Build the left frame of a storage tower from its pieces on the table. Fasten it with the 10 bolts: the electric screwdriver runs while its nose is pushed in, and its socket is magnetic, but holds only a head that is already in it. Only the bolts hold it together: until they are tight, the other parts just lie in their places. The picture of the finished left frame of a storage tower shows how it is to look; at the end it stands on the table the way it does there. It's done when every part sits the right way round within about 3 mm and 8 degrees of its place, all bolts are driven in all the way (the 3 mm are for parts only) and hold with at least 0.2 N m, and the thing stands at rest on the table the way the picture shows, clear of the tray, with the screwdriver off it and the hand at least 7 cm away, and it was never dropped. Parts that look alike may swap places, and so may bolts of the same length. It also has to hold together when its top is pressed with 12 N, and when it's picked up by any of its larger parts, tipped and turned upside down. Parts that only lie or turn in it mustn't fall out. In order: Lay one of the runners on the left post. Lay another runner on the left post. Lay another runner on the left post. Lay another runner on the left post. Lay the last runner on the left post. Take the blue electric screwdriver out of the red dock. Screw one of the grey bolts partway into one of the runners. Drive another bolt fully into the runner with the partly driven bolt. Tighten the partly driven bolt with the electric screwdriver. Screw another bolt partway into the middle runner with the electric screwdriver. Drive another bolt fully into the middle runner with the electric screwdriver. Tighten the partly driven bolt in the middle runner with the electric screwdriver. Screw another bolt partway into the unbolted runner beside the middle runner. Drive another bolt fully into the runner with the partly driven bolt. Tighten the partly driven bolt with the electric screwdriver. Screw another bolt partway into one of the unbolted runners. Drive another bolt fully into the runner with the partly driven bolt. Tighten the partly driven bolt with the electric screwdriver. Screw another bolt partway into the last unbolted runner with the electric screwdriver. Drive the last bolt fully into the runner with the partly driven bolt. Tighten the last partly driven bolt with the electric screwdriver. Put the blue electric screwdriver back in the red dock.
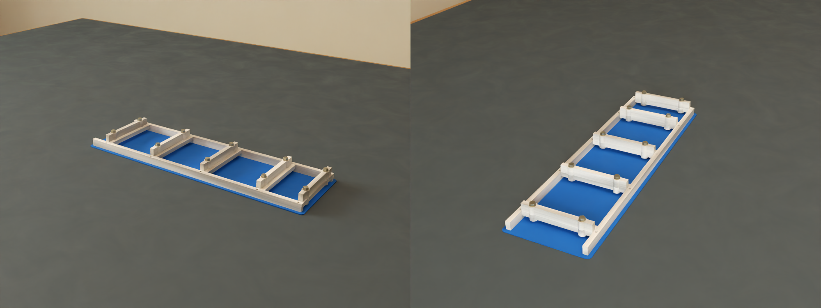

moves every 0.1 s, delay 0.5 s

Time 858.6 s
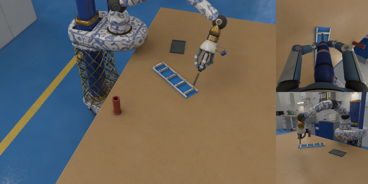C544 R587726531467586462409461489020t500483646i521510646m490509645e549645606

Rt501529481
Rt501529481
Rt501529481
Rt501529481
Rt501529481
Rt501529481
Rt501529481
Rt501529481
Rt501529481i464478471
Rt501529481
Rt501529481
Rt502529482i464479472
Rt502529482
Rt502529481
Rt502529481i464478471
Rt502529481
Rt502529481
R499498499501500499500t502529482i464479472
R497495497504500497500t502529482
R494492493508500494500t502529481i464478471
R488488487514500489500t502529481
R485484482519500485500t502529481
R482484479521500483500t502529481
R483488479519500483500t502529481
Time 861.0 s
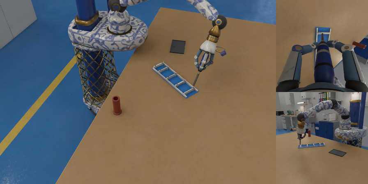C544 R587726531468587462408462489020t500483646i521510646m490509645e549645605

R487492484515500487500t502529481
R492494490509500492500t502529482i464479472
R497497496504500496500t502529482
R499499499t502529482
Rt502529481
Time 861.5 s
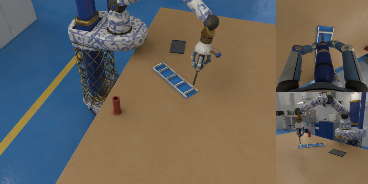C544 R581720524490599488402488481020t500483646i521510646m490509645e539633592

Rt502529481
Rt502529482
Rt502529482i464478472 B500503500
Rt502529482 B500510500
Rt502529482 B500520500
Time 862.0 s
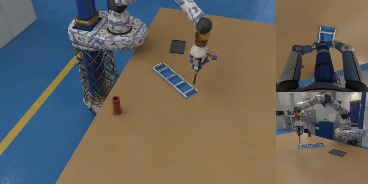C544 R578719520501600499402501481020t500483646i521510646m490509645e531630583

Rt502529482 B499531500
Rt502529482 B499540500
Rt502529482 B499546500
Rt502529482 B499551500
Rt502529482 B499555500
Rt502529482 B499556500
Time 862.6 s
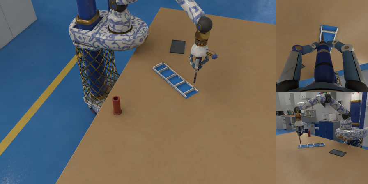C544 R580719524501600499402501481020t500483646i521510646m490509645e533630587

Rt502529482 B499554501
Rt502529482 B499551501
Rt502529482 B500546500
Rt502529482 B500538500
Rt502529482 B500529500
